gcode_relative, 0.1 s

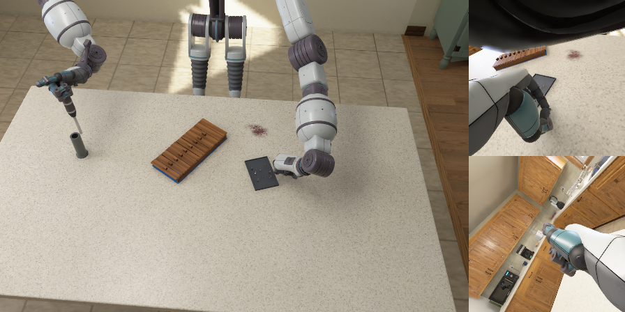R 698 -429 354, 92 40 0, 40 -92 0, 0, tips 71 123 96, 33 57 70, 7 45 70. L 693 344 24, -20 8 -98, 37 93 0, 0, tips 24 -48 133, 28 -65 135, 9 -54 84. Base. Camera 1721 210 1376, -63 -4 -77, -8 100 1

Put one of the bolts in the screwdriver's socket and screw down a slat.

T2 G91 G1 X0.1 Y-0.2 Z0.3
